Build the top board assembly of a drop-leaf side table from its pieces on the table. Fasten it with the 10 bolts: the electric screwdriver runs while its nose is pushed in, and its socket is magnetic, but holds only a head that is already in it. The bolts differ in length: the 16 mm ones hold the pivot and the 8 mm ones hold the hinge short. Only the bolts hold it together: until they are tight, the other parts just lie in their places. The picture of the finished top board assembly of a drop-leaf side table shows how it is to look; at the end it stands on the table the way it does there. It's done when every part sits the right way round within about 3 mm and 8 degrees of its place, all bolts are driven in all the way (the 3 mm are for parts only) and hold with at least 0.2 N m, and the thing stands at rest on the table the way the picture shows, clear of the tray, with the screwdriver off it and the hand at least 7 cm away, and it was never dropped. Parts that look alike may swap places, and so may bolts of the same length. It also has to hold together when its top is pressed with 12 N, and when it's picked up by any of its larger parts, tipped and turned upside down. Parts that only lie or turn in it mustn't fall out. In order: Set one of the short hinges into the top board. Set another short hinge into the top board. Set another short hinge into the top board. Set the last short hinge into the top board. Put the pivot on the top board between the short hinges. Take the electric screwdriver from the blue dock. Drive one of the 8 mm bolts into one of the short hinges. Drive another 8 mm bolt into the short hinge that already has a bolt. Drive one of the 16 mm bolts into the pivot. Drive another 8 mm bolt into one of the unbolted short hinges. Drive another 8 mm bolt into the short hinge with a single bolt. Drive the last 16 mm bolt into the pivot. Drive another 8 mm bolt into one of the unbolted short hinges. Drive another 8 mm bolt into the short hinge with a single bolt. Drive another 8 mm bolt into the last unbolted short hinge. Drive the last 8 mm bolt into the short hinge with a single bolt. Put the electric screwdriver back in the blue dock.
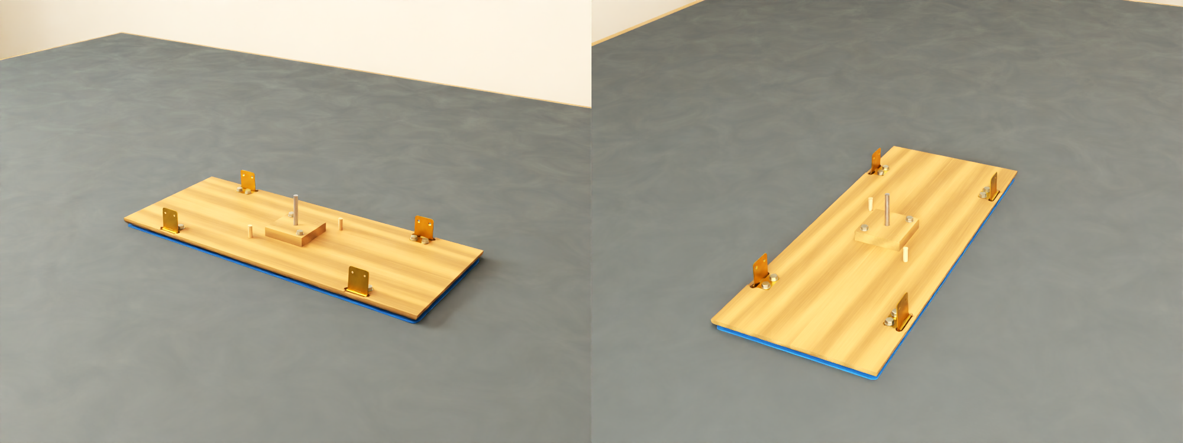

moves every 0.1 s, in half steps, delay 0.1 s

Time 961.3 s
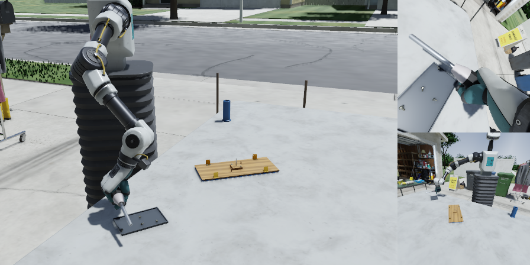C521 R437665524516597518411522461000t535564603i520538567m505535569r491532563l478533559e409561576

R524496543512532486500
R526496543512532488500i502508490l500507491
R530496545514534491500
R532492545514534491500
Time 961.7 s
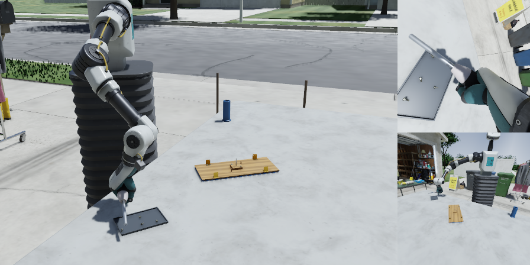C521 R443666532529593521407533486000t535564603i520538567m505535569r491532563l477533559e411559576

R532490545514534491500l501507491
R531488541514532493500
R527492537514528495500
R517502525508516496500i501508490
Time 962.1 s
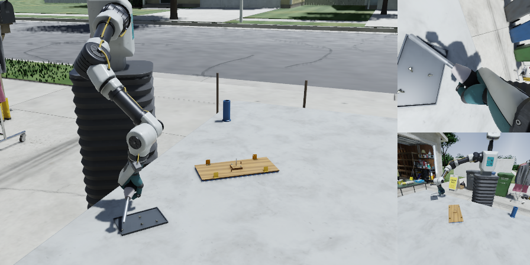C521 R450665541541588523409539513000t535564603i520538567m505535569r491532563l477533558e413558575

R505514514504508498500
R502512508500502500500
Ri500508490
R500494504
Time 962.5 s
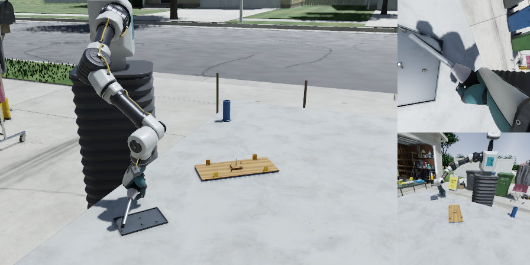C521 R452668543543587523410539519000t535564603i520538567m505535569r491532563l477533558e412564577

R498494504498500502500
hold
hold
R500492502
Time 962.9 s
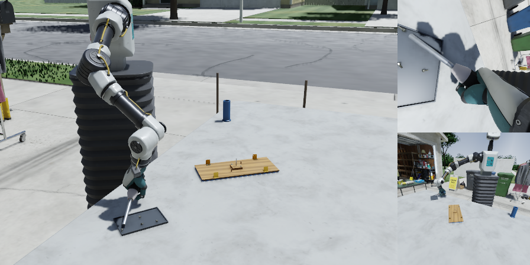C521 R452668543543587523410539519000t535564603i520538567m506535569r491532563l478533559e412564577

hold
Rm500510493
Rl502507491
hold
Rr498510489
hold
hold
Rl501507491
hold
Rr499510489
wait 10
Rr499510489
hold
hold
hold
hold
hold
hold
hold
hold
Ri501508489r500510489
hold
hold
hold
hold
hold
Rr499510489
hold
hold
hold
hold
Rr498510489
Ri501509490
R498494502498498502500
R490500500498492502500
R484502495498490502500
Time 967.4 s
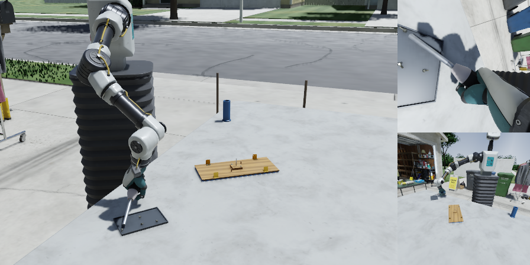C521 R451669543542588524409539516000t535564603i520538567m506535569r490532563l478533558e412564577

R488504496l500507492
R496502496
R500500500
R498498500
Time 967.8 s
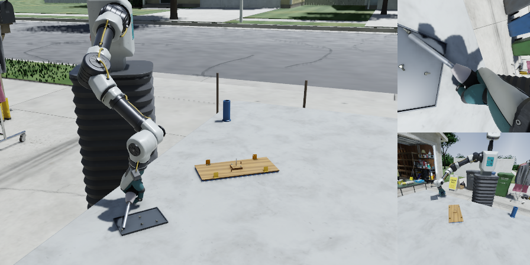C521 R450670542541588525409539514000t535564603i520538567m506535569r490532563l477533558e412568579

R498498500
R494496500498496502500r499511489
R482494499498488502500l501506491
R470494499500478500500
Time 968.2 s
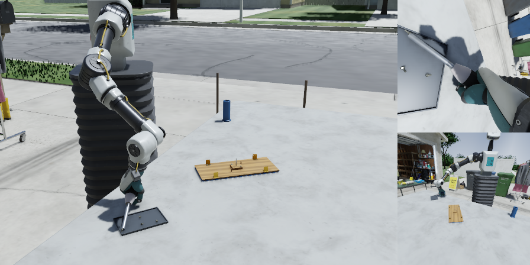C521 R448671541539589525408538510000t535564603i520538567m506535569r491532563l477533558e411568579

R462494499502474500500
R464494497502476500500
R478494495502484500500r499511490
R492494496500492500500m499510493l502507491
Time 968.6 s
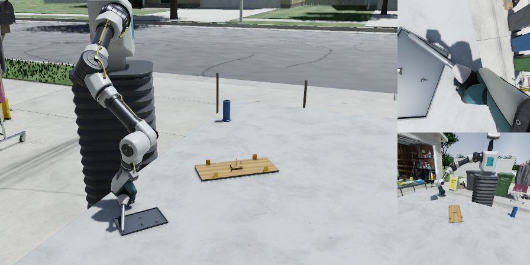C521 R441671540535588531408539495000t535564603i520537567m506535569r491532563l477533558e409565578

R500494496
R502494496
hold
R502494500
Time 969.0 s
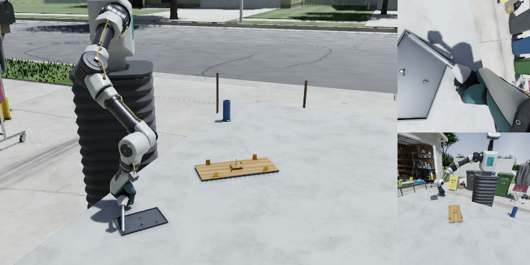C521 R442671539535588531408539494000t535564603i520537567m505535569r491533563l477533558e410566578

hold
hold
R500490502
R500488506r499510489
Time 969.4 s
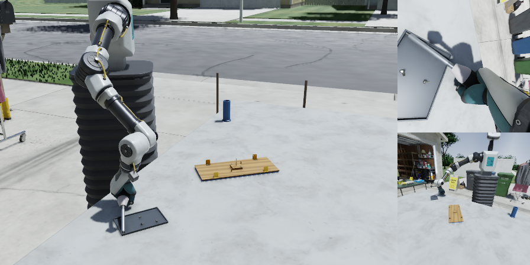C521 R442671539535588531408539494000t535564603i520537567m505535569r491533563l477533558e410566578

R500488508
R502486512m500510492
R501480518
R501478522
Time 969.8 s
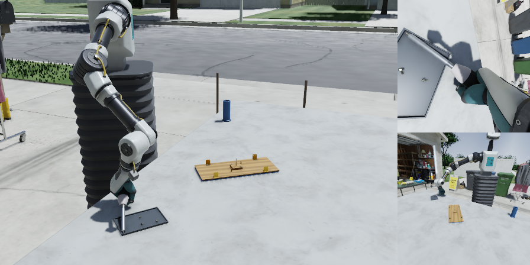C521 R442670540535588532408539495000t535564603i520538567m505535569r491532563l478533558e409562577

R501480524
R499484522m500510493
hold
hold
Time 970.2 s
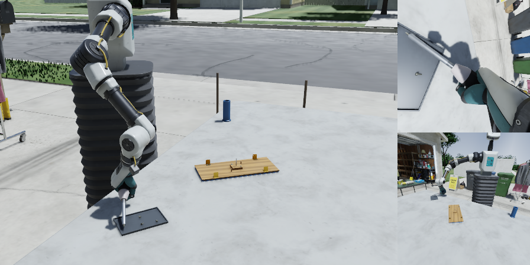C521 R442668544535588532408539495000t535564603i520538567m505535569r491532563l478533558e410555574

hold
hold
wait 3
Rl501506491
hold
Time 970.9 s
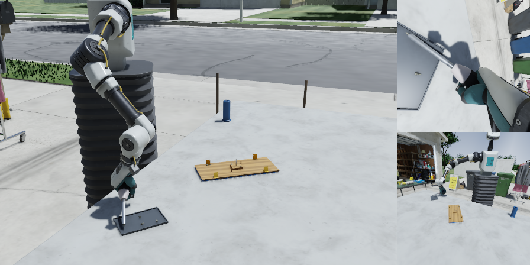C521 R442668544535588532408539495000t535564603i520538567m506535569r491532563l477533558e410555574

hold
hold
Ri500509490
hold
hold
hold
hold
Rl501507492
hold
hold
hold
hold
hold
Ri501509491
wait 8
Ri502509490
hold
hold
hold
hold
Ri501509490
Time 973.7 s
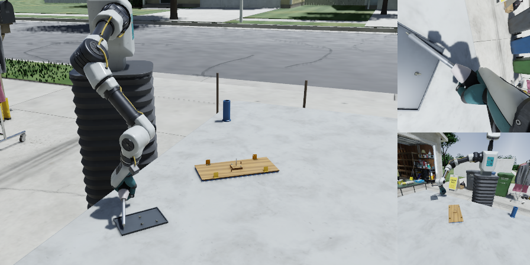C521 R442668544535588532408539495000t535564602i520538567m506535569r491532563l477533558e410555574

hold
hold
Ri500509490
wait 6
R500490502
R498482500
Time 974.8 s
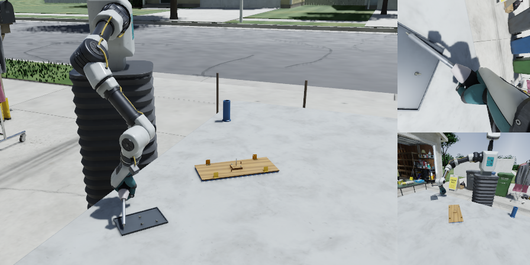C521 R442668544535588532408539495000t535564603i520538567m506535569r491532563l477533558e410555574

R498472498
R500464500
R506464504498494502500
R512472510498480502500
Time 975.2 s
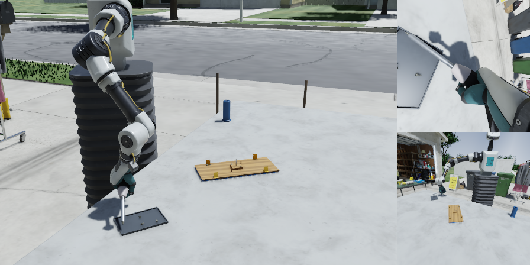C521 R441663543535588532408539494000t535564602i520538567m506535569r491532563l477533558e418545572

R517480515498468504500
R522484513498464504500
R524484509498462504500i501508490l501507491
R522486509496462502500
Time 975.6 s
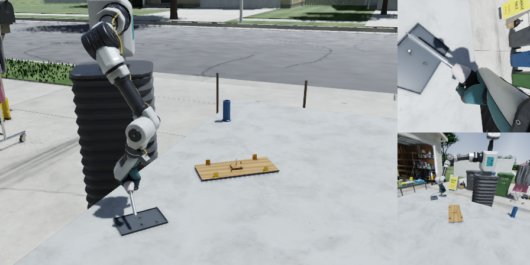C521 R445661545526589538411537474000t535564602i520538567m506535569r491532563l477533558e421543572

R526486509496462502500
R528484509494462502500
R530484509494462500500
R532482509494462500500
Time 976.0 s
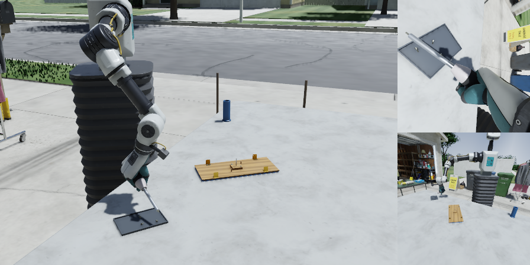C521 R451660546513590541421535449000t535564603i520538567m506535569r491532563l477533558e421543572

R536480509494464500500
R536480509492464498500
R538480509492462498500e486518501
R540480509492462498500e468538503
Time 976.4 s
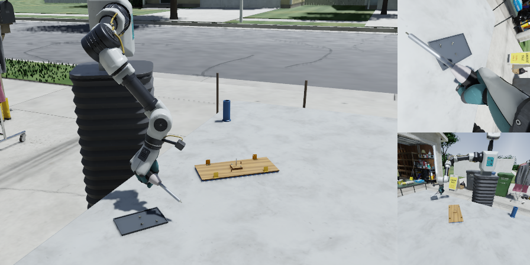C521 R458657547502592540438533428000t535564603i520538567m506535569r491532563l477533558e421543572

R542480509492464498500e470540505
R544478510490464496500l502507492
R546476514490464496500
R547472516488462496500
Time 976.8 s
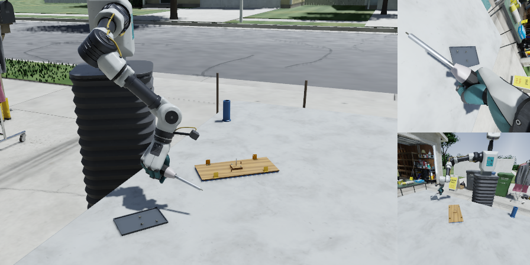C521 R467654548494594534461529413000t535564603i520538567m506535569r491532563l478533558e419547572

R549472516488464496500
R553470516490464494500
R553470520490464494500
R553468520486464494500l501507492
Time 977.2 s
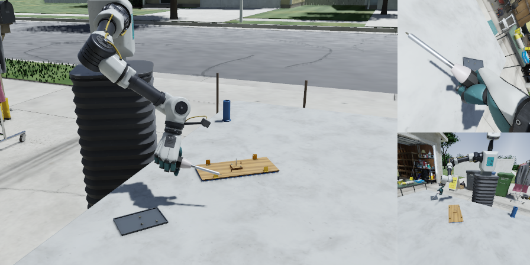C521 R477649551489596525487524404000t535564603i520538567m506535569r491532563l478533558e416553574

R553468522486466492500
R555466522486464492500
R555464524486464492500
R553462526486466492500
